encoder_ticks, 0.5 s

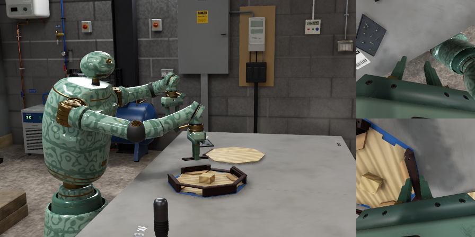R joints 92 8 -64 62 113 -129 -115, 639 -68 836, -1 2 -100, -49 87 2, 20. L joints 106 67 -72 124 148 -132 61, 441 299 932, 0 -1 -100, -71 -71 0, 44. Torso joints 178. Base. Camera 999 -1880 1373, -23 95 -19, 97 23 -2
3096,2143,1321,2751,3329,582,738,20,3253,2813,1232,3455,3735,546,2739,44,178,0,0,2048

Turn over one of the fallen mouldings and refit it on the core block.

3074,2144,1324,2755,3288,607,711,17,3253,2814,1233,3455,3734,547,2738,44,178,0,0,2048
